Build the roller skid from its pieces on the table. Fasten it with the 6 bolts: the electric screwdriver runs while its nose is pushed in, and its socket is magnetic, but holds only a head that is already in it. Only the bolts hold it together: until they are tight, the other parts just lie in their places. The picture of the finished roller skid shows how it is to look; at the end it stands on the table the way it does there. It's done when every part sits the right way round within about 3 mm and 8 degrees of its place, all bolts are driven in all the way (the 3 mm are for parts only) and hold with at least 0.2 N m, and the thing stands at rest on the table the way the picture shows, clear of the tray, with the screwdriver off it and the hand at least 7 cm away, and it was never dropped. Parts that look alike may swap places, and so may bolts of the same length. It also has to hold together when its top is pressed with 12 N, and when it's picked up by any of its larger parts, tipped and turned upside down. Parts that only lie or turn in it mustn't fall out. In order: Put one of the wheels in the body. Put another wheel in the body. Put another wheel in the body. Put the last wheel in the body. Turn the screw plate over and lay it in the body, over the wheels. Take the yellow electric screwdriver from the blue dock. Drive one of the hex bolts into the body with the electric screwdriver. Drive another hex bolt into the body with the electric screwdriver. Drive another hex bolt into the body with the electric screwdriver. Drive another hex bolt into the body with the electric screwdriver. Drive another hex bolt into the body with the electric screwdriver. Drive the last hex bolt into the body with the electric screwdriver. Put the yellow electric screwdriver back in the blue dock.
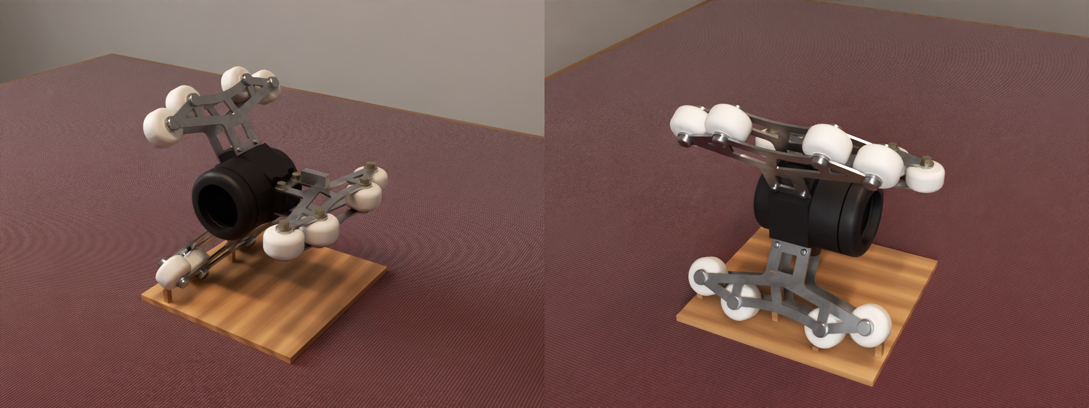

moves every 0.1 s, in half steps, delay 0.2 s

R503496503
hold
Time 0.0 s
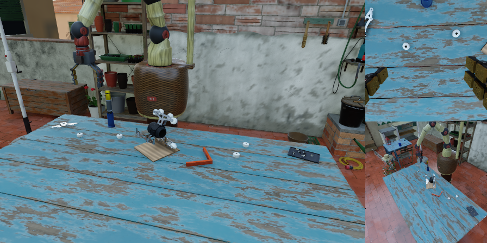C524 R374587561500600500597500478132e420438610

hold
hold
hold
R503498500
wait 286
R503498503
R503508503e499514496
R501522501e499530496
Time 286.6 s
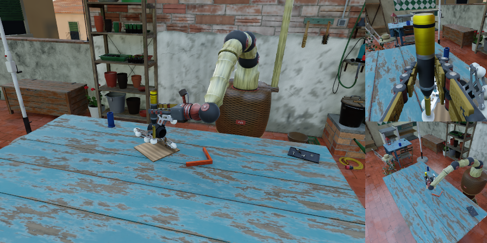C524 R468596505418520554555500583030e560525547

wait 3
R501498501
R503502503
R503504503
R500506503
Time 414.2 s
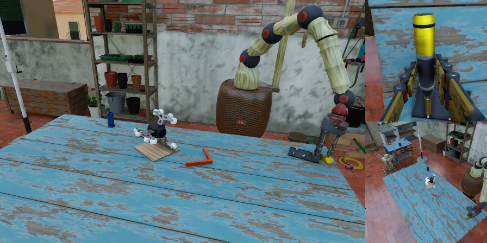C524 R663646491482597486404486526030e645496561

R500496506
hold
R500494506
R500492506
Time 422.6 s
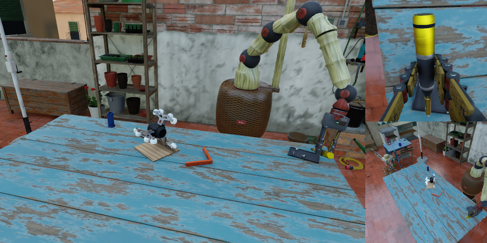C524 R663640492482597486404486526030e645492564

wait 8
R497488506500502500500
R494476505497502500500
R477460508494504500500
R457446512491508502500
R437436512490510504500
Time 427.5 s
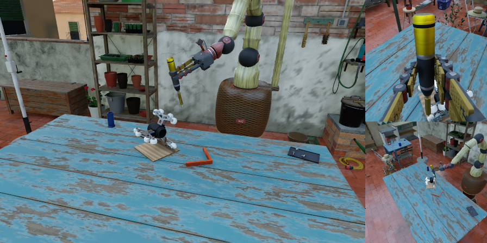C524 R485560523416546471465496594030e583461609

R412506513494512514500e445534452
R413516512495512515500
R416522512495512515500
R425538510495512513500
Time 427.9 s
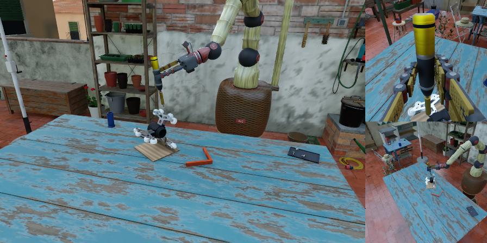C524 R465561525410536477474497597030e573468601

R433548507495512513500
R447564508498510513500
R463574504498510513500
R480570502498508510500
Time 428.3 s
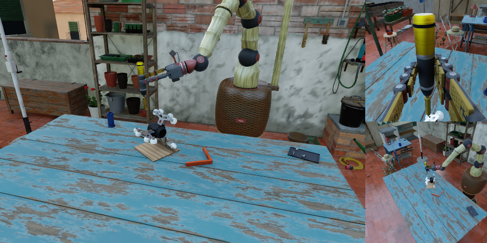C524 R449571527405527484483498599030e561480592

R496558501498506507500
R504540502
R507526502
R504512502
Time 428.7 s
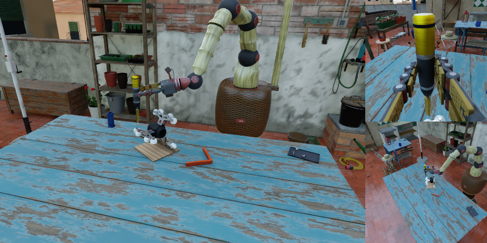C524 R445586527403521489489499599030e555492584

R503508503
R501504501
R503502500
hold
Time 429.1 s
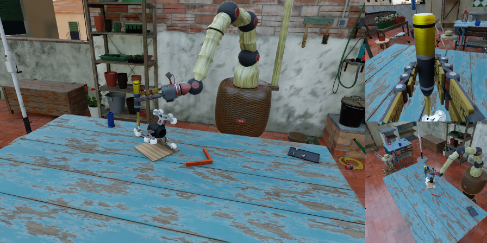C524 R445590527403521489488499599030e554494583

hold
hold
hold
hold
hold
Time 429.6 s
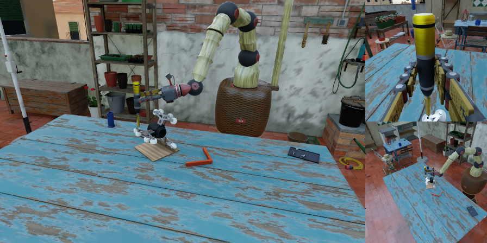C524 R445591527403521489488499599030e554494583

hold
hold
hold
hold
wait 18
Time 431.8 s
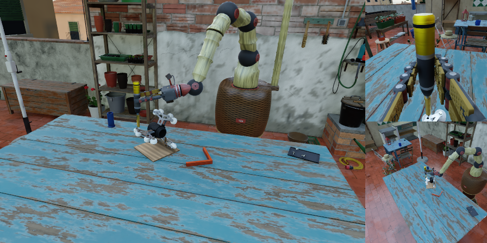C524 R445591527403521489488499599030e554494583

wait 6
R504496502
R503498500
R503500500
R503502500
R503504500
R503502500
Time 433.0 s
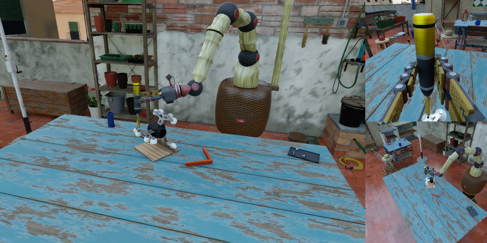C524 R445592527403521489488499599030e554495582

R503500500
R503500500
R503500500
R503500500
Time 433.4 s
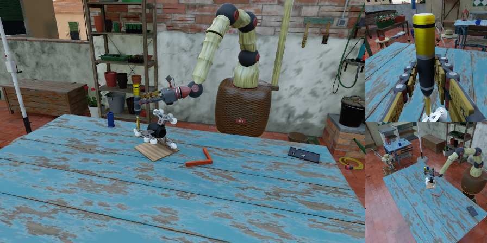C524 R445594526403521489488499599030e553496581

R503502500
R504504502
R503506503
R503508503
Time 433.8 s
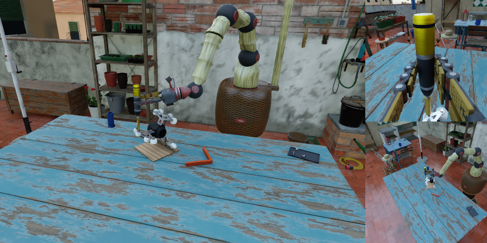C524 R445594526403521489489499599030e553497581

R503508503
R503510503
R503510503
R503510503
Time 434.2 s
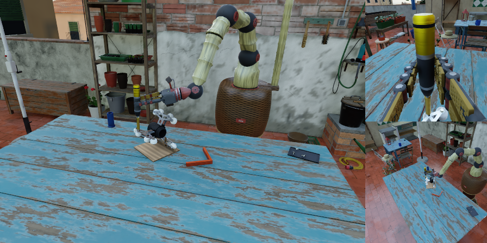C524 R445595526403521489489499599030e553498581

R501494501
R503492500
hold
R506492503
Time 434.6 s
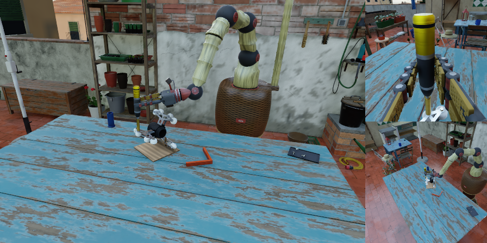C524 R445595526403522489488498599030e553497581

hold
R501494501499500501500
R503494500
R504496502
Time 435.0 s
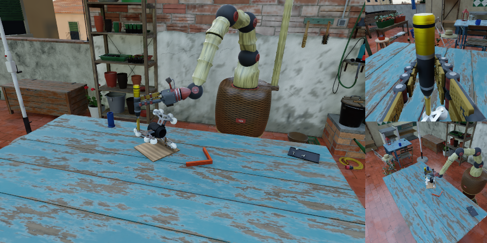C524 R445595526403521489488499599030e553497581

R504498502
R504500502
hold
R504498502
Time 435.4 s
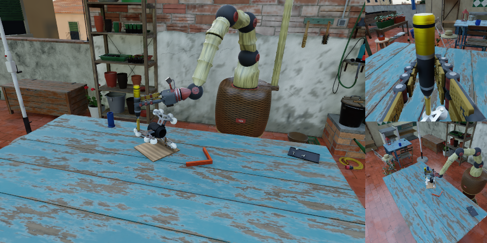C524 R445596526403520489489498599030e553498580

R503498503
R503500503
R500500503
hold
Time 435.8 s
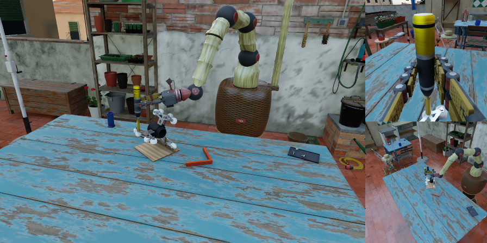C524 R445596526403520489489499599030e552498580

R500498500
R501498499
hold
R504498499
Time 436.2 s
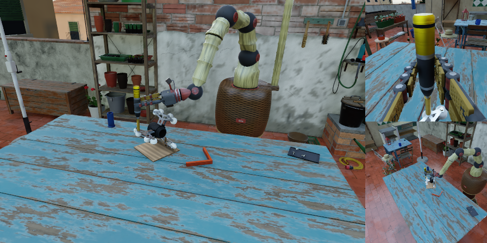C524 R445596526403521489489498599030e552498580

hold
R506498500
R506496503
R504496504
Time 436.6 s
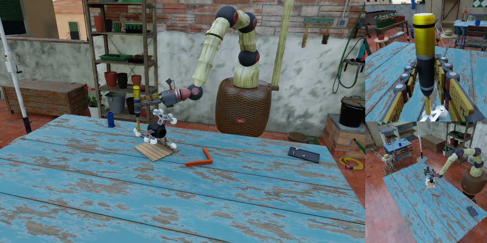C524 R445596526403520489489498599030e552498580

hold
R501496501
hold
hold
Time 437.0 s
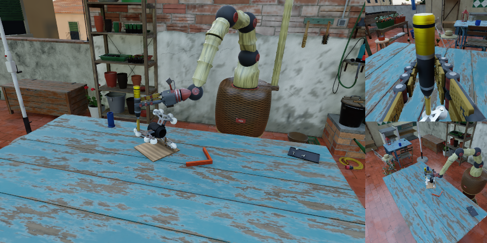C524 R445596526403520489489498599030e552498580

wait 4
R503498500
R503500500
R503504500
R503506500
hold
R503504500
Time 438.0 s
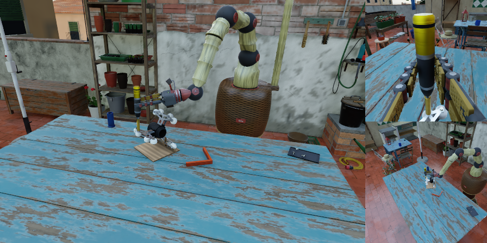C524 R445597526403520489489498599030e552499580

hold
hold
R501504501
hold
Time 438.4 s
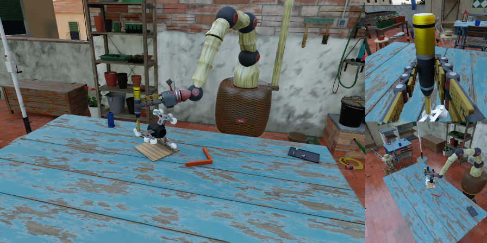C524 R445597526403520489489498599030e552499580

hold
hold
R503504500
hold
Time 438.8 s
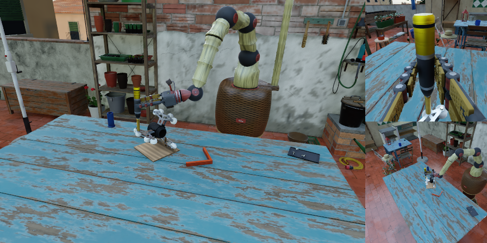C524 R445597526403520489489498599030e552499580

hold
R503504503
hold
R501504501
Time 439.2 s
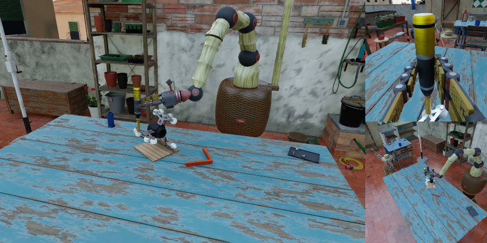C524 R445597526403520489489498599030e552499579

hold
hold
hold
hold
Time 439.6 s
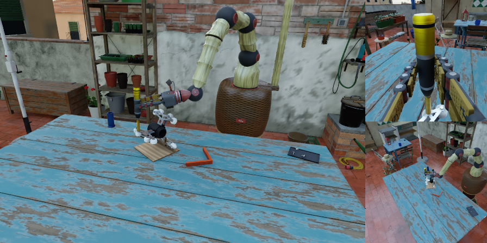C524 R445597526403520489489498599030e552499579

R501504501
hold
R503504503
hold
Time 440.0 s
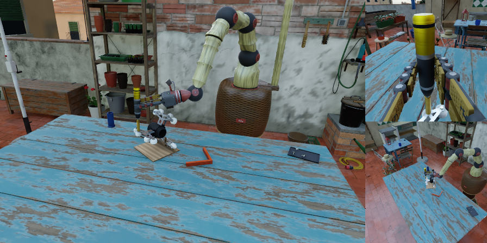C524 R445598526403521489489498599030e552500579

R501504501
hold
R501504501
hold
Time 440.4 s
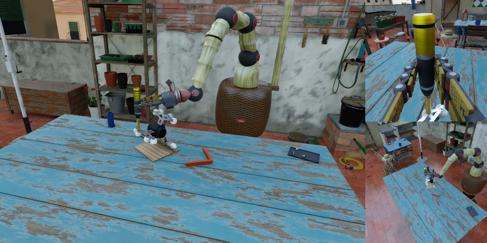C524 R445598526403521489489498599030e552500579

hold
R501504501
hold
R504504502
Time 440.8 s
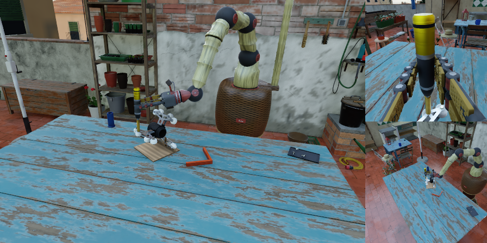C524 R445598526403521489488498599030e552500580

hold
hold
R501504501
hold
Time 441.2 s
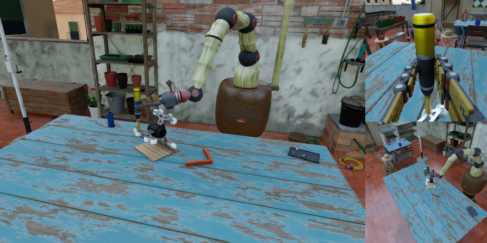C524 R445598526403520489489498599030e552500579

hold
R501500501
R501496501
R503492503
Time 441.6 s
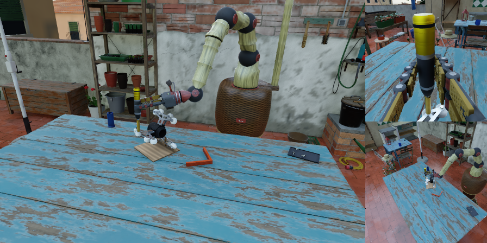C524 R445598526403520489489498599030e552500579

R504488502
R504482502
R503472500
R501462501
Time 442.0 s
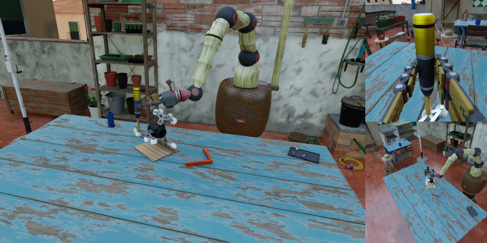C524 R445597526403520489488498599030e552499580

R503462503
R501474504
R500480500
R500488500
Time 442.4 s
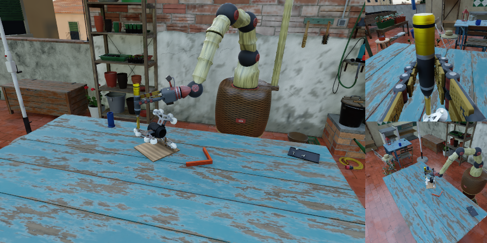C524 R445591526403521489488499599030e554494582

hold
hold
hold
hold
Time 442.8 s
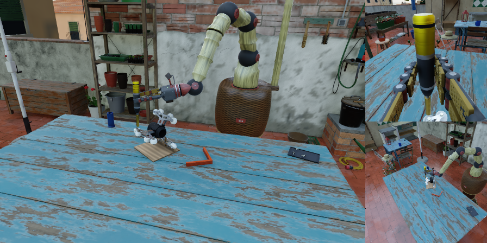C524 R445590526403521489488499599030e554494582

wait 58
R504492502
R504482502
R504466502500498497500
R506444500500494494500
R511424498502490496500
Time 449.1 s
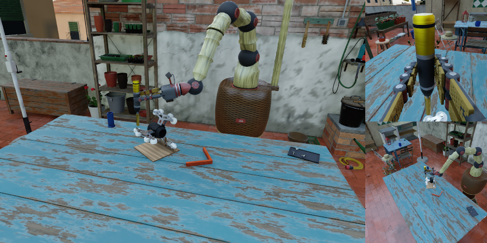C524 R445587526403522488488499599030e555492584

R527416497503486494500
R546418493505484490500
R561426490505482490500
R573438487505482490500
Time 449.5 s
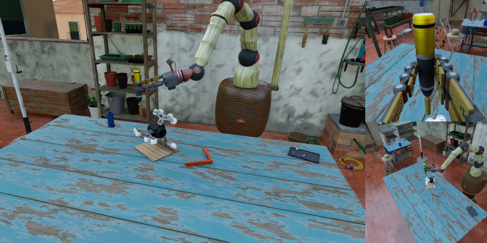C524 R450572525406527480478497598030e563478594

R581456485506480489500
R587466482508480488500
R591476481509480489500
R594484481509478489500
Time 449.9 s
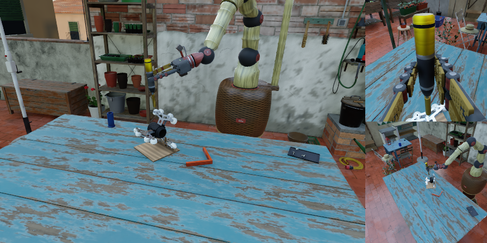C524 R467562522412536468464495593030e575466604

R594494481509476489500
R594502481509478489500
R599506477509478489500
R600510473512476489500
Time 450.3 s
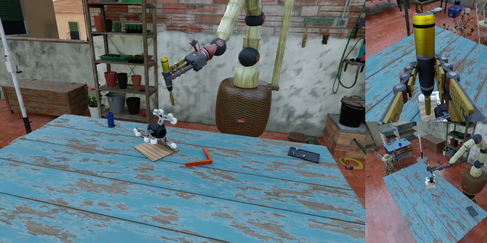C524 R487561517422545458449492586030e584460612

R603512473513476491500
R604516472513476491500
R604518472510476491500
R603520473512474492500
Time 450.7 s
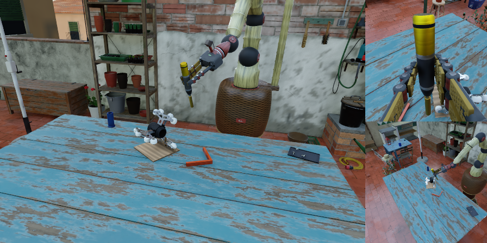C524 R509564511433555450435489575030e591456615

R602522474514474492500
R599524474514476492500
R599526472513478493500
R599528472513478493500
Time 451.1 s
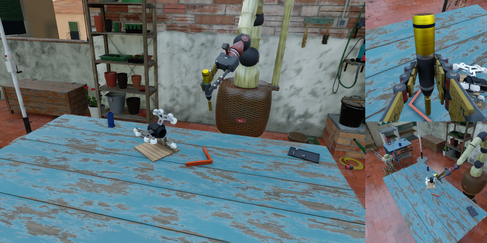C524 R530569505446564445422486561030e594454615

R599526474513476493500
R599528477513476496500
R598530480513478496500
R600534481513480496500
